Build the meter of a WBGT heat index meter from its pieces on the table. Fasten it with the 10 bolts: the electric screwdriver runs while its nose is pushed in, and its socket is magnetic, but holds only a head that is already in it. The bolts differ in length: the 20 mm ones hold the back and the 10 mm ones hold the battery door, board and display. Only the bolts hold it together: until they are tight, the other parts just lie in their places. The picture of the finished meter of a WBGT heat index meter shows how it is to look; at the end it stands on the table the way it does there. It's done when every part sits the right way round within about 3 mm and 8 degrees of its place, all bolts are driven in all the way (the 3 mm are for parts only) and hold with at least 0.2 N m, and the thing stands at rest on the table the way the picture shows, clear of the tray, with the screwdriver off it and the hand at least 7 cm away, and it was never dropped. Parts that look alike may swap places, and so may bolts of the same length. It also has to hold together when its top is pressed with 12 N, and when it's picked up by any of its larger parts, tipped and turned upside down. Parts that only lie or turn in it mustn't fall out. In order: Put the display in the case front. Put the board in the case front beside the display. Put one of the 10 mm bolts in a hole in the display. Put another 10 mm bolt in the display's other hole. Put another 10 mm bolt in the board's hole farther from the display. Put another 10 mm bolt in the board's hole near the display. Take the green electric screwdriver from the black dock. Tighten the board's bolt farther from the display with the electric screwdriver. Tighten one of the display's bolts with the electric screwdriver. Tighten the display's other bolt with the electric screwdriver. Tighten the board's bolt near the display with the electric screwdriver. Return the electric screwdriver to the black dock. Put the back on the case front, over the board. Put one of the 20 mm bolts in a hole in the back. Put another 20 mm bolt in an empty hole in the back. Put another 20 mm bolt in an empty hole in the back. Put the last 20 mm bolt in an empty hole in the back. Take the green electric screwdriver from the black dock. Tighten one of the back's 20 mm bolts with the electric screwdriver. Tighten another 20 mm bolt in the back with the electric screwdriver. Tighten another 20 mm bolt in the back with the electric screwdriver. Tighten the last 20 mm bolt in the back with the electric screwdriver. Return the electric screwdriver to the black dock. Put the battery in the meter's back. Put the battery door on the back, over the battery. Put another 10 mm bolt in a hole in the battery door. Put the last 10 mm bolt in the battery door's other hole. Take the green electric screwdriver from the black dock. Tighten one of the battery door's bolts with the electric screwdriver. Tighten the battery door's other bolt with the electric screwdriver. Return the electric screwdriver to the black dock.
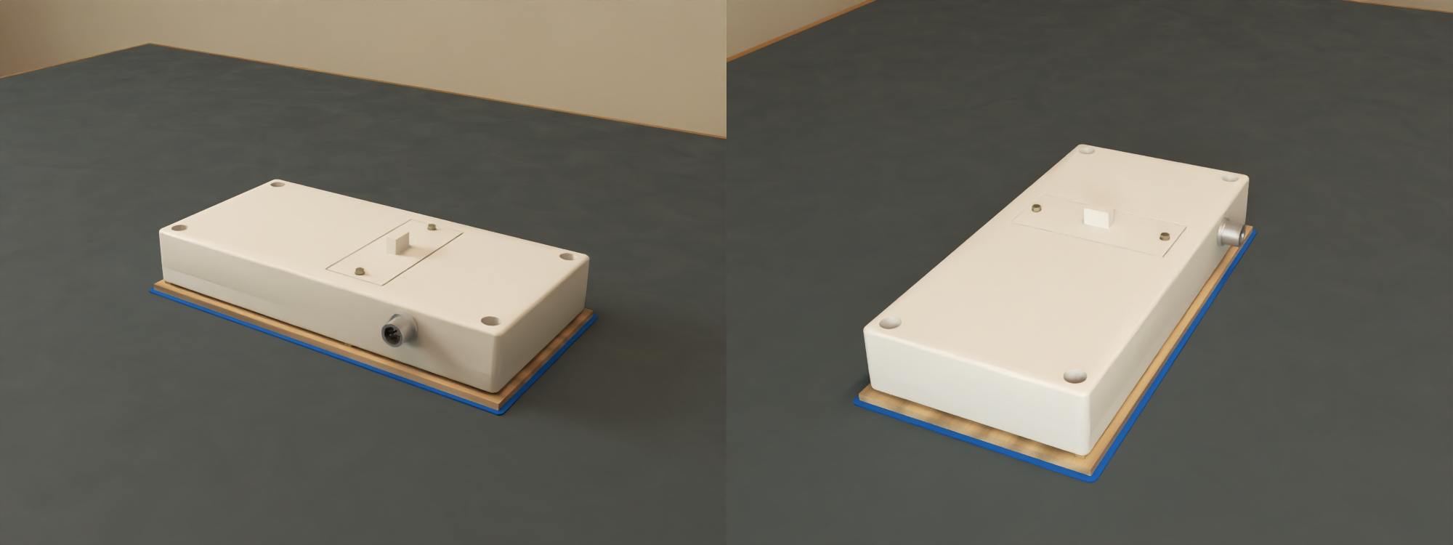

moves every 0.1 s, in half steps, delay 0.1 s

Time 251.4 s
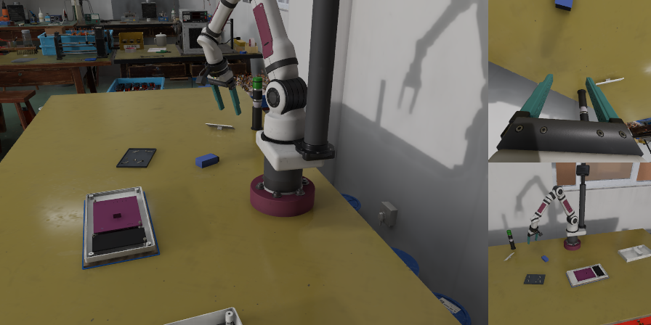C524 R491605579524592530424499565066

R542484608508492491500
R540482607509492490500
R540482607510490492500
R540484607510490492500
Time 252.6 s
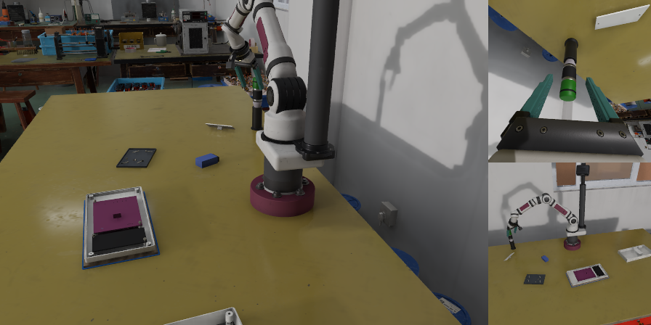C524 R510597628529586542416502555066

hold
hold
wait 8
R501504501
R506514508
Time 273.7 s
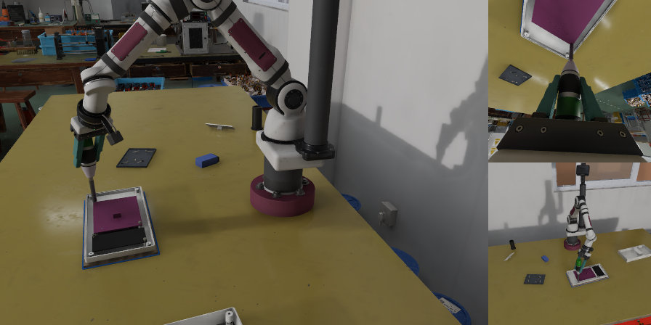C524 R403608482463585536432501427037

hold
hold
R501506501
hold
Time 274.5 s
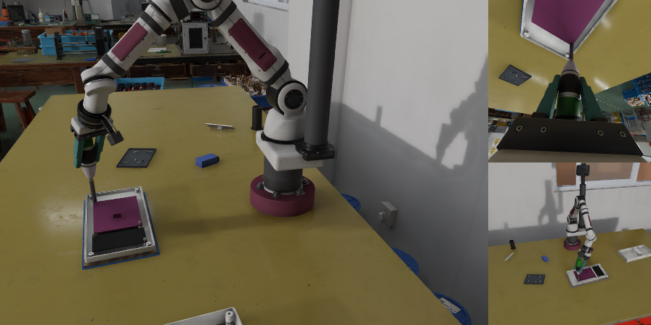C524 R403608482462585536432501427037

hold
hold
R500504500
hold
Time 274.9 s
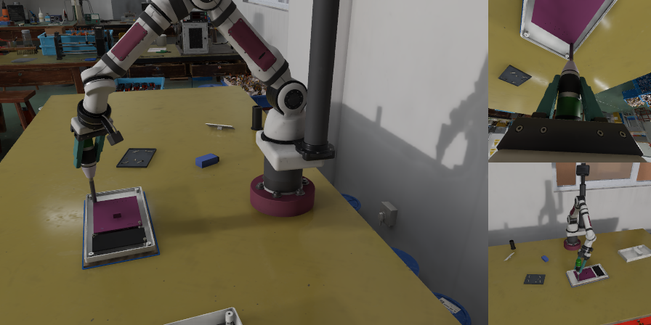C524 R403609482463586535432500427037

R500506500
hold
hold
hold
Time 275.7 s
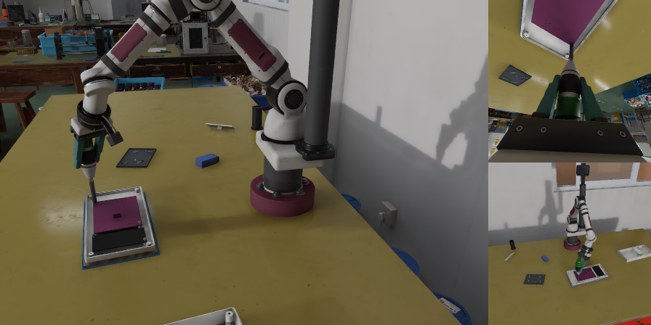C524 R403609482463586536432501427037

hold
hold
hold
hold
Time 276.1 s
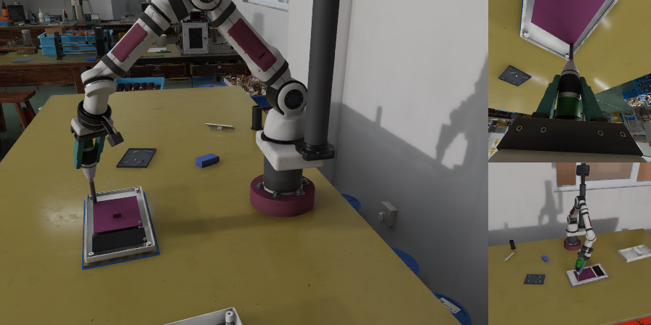C524 R403609482462586536432501427037

R500506500
hold
hold
R501506501
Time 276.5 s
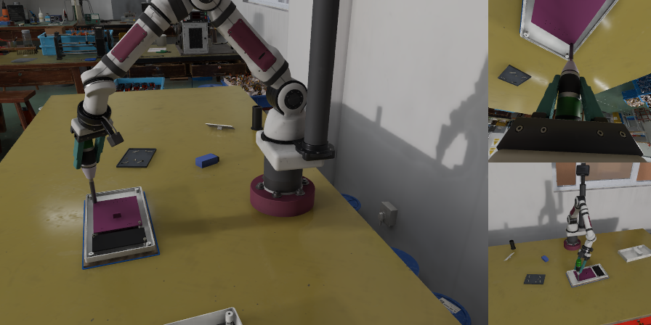C524 R403609482463586536432501427037

hold
hold
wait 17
R501502501
R501496501
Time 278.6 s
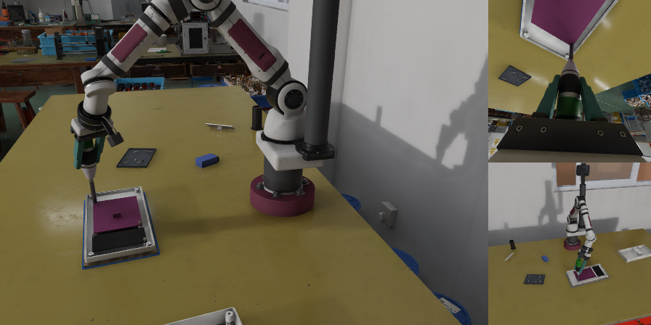C524 R403609482462586536432501427037

R501490499
R501484499
R501474499
R500472497
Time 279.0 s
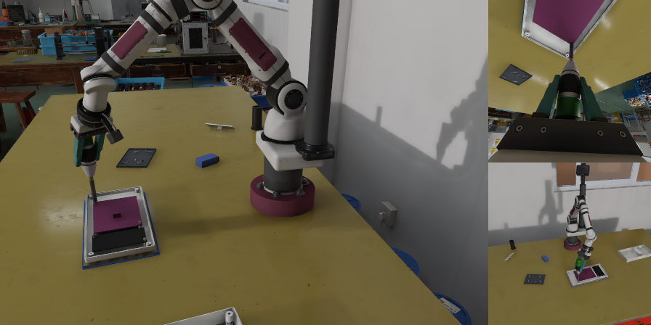C524 R403607482463586536432501427037

R500476494500498500500
R505474477500494500500
R512468454500488500500
R521466430500482500500
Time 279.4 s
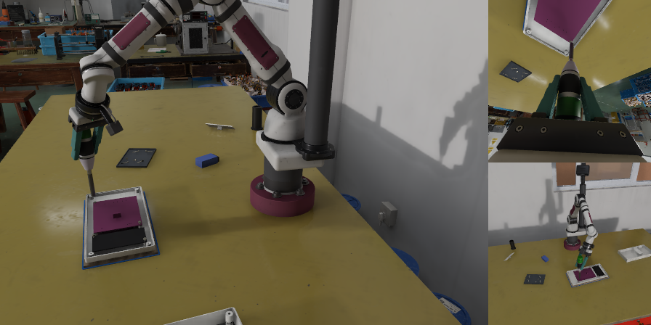C524 R403601479462586535434501425037

R525468407500478500500
R528482395500476500500
R528498395500474500500
R528516404499476499500
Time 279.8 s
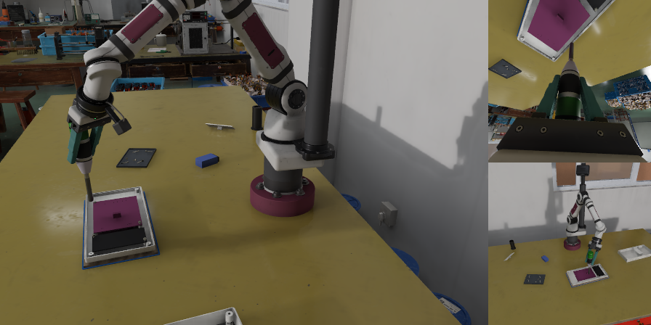C524 R408596460456585529447501416037

R526526415499478499500
R518524435499484499500
R511516461499490499500
R505506483
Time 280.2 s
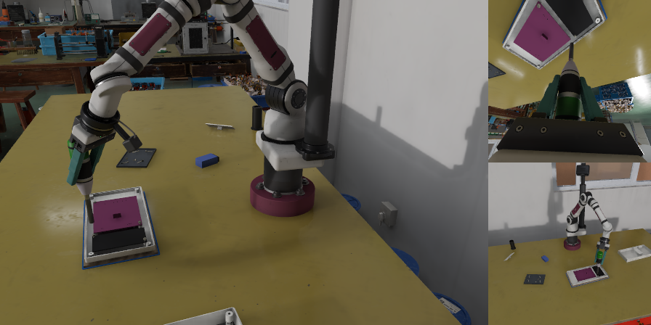C524 R413601445454585523458502409037

hold
hold
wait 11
R500500500
R500504500
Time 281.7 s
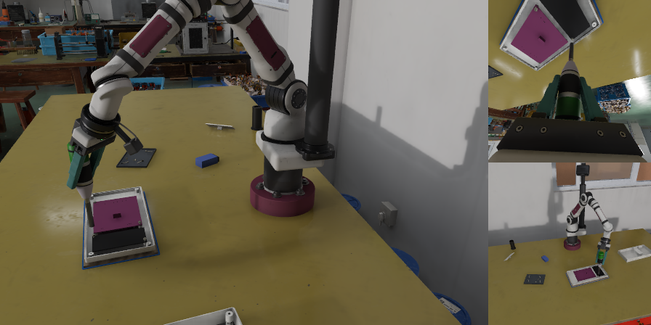C524 R413602444453586522459501409037

R500506500
R501508499
R503510500
R501512501
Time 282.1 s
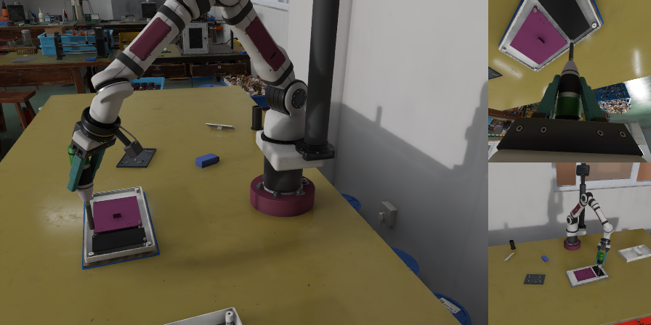C524 R413603443453586522459501409037

R500510500
R500508500
R501508499
hold
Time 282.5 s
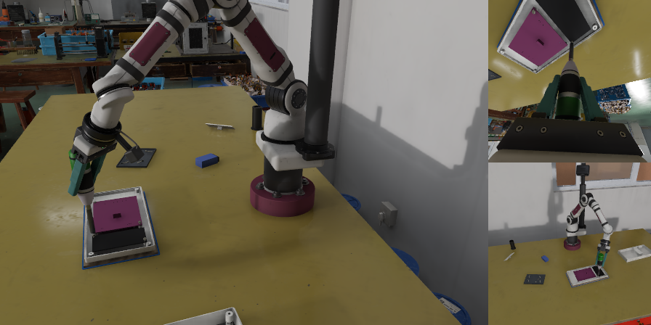C524 R413606444453586522459501409037

R501502499
R501502501499498501500
R501504501
R500504500500500500500
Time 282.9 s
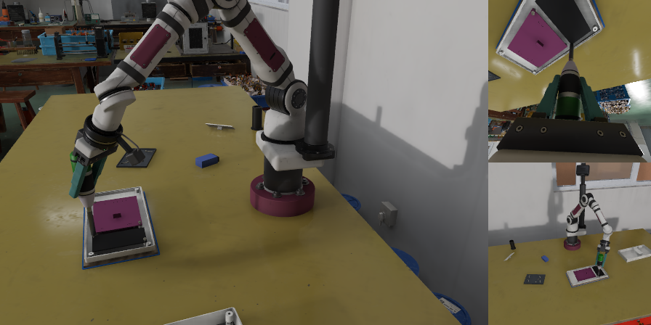C524 R413607444453586521460500408037

R500506500
R500504500
R500506500
R500506500
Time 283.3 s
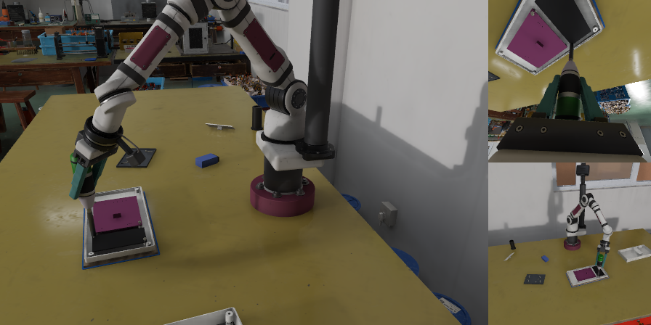C524 R413608443453586522460501409037

R501506501
hold
hold
hold
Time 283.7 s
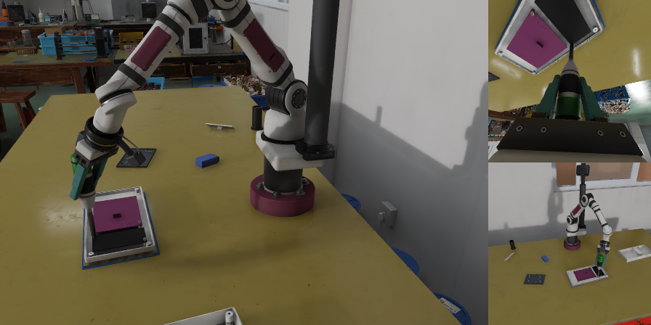C524 R413608444453585521460501409037

hold
hold
R500506500
hold
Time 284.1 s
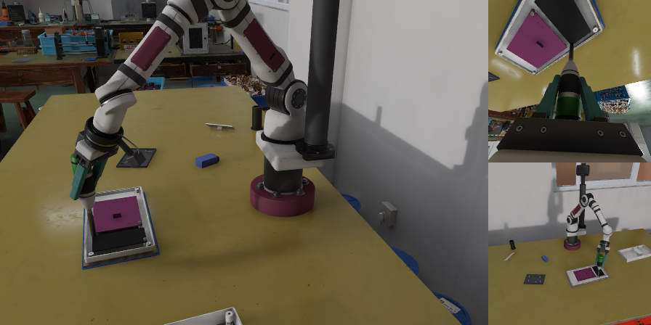C524 R413608444453585521460501409037

hold
hold
hold
R499506501
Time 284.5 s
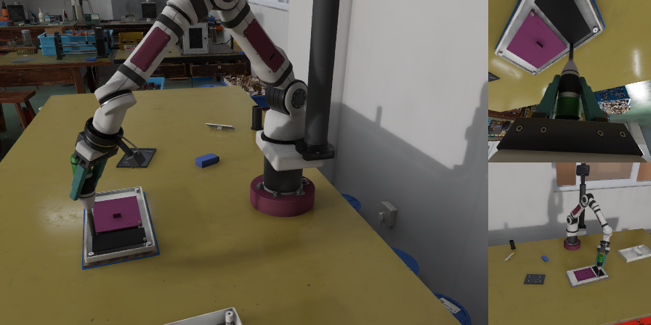C524 R413608443453585522460501409037

hold
hold
hold
R500504500
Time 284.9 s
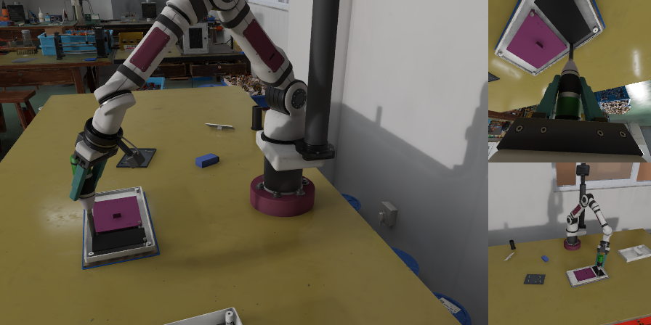C524 R413609444453586521460501409037

hold
hold
R500504500
hold
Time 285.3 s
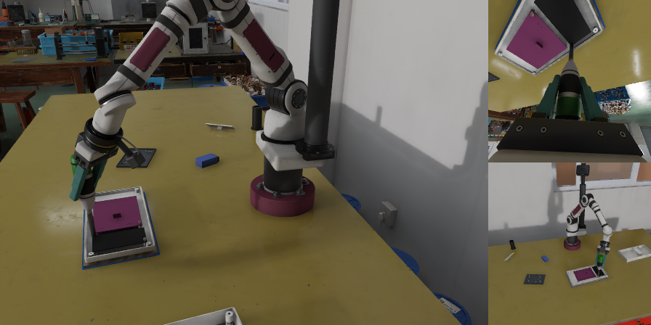C524 R413609443453586522460501409037

R500506500
hold
hold
R501504501
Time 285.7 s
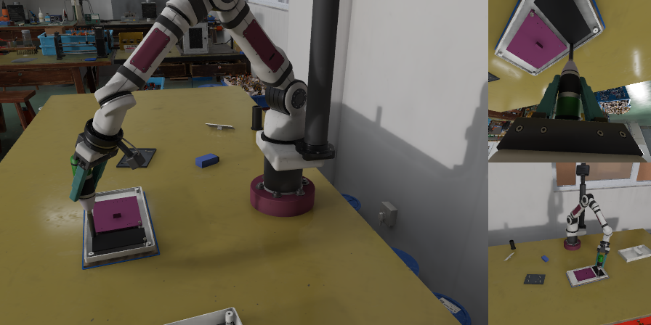C524 R413609443453586522460501409037

hold
hold
R500506500
R499508501
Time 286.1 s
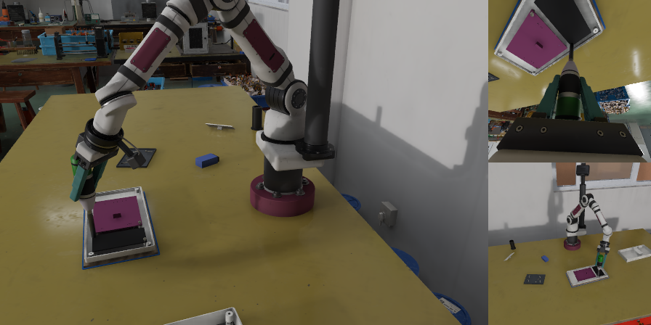C524 R413609443453586521460501408036

R500506500
hold
hold
hold
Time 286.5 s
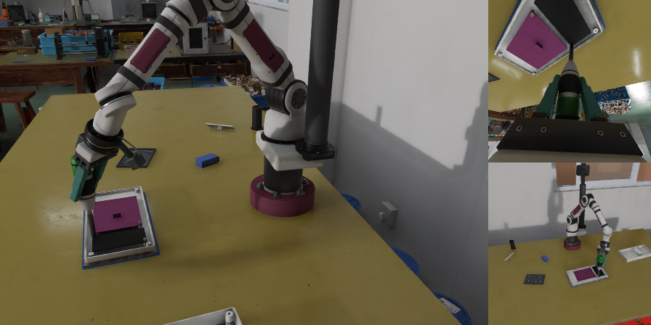C524 R413609443453586522460501409036

hold
R500506500
hold
hold
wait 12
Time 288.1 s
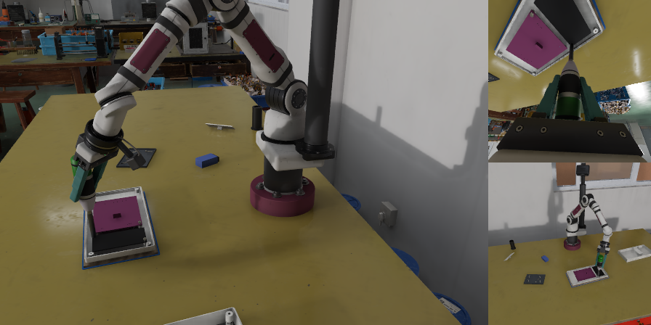C524 R413609443453586522460501409036

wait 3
R500504500
R501502501
R501496501
R501490501
R501484501
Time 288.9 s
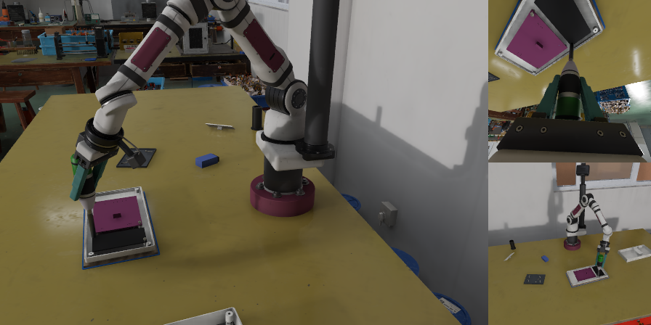C524 R413608444453585521460501409036

R500476500
R501474499
R506476497
R522482496
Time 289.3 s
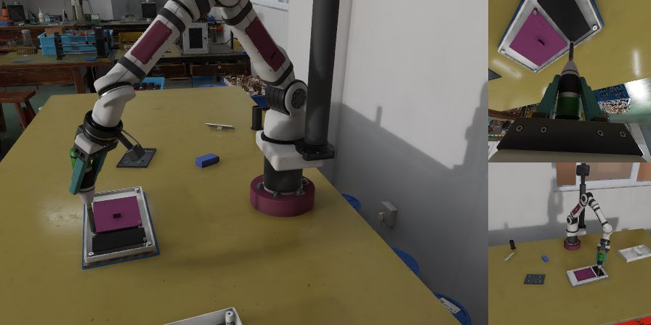C524 R414604443453586521460501409036

R545490495
R570492491
R590494490
R596496490501502499500
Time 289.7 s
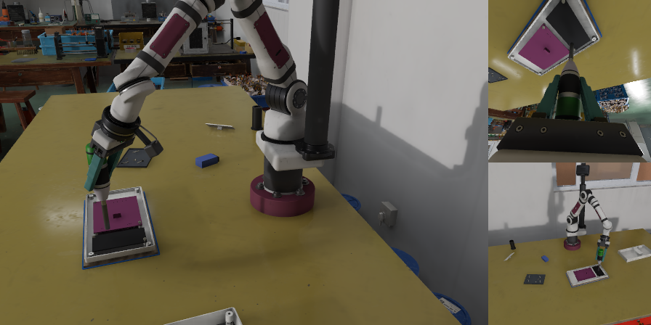C524 R424602442452585521460500408036

R590496490
R569498493500502497500
R542498495
R520498496
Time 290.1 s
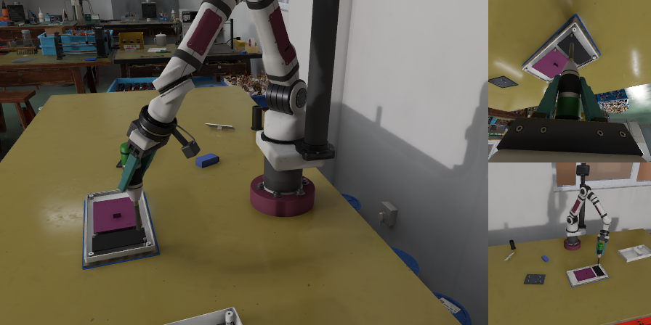C524 R441602440453585522459501409036

R507498498
hold
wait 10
R500500500
R500500503
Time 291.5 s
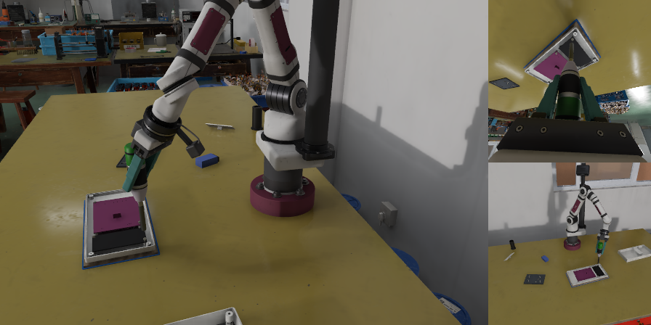C524 R442602440453586522459501409036

R500502503
R500506500
R500508497
R500508497
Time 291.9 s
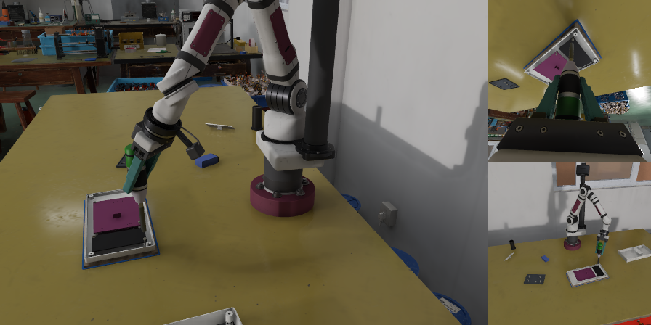C524 R442603440453586522459501409036

R501510499
R501510499
R501510499
R500508497
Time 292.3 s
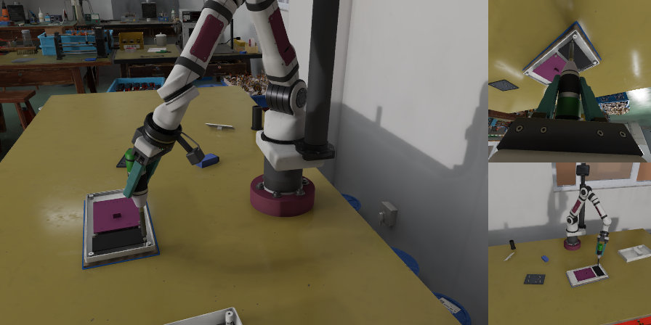C524 R442605440453586522459501409036

R501506499
R501502499
R501502499
R500504500
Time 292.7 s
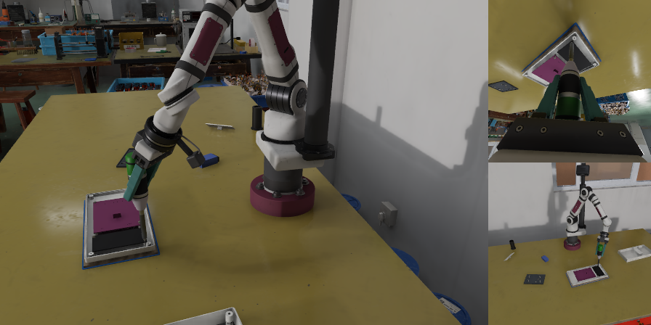C524 R442607440453586522459501409036

R500504500
R500506500
R500508500
R501508501
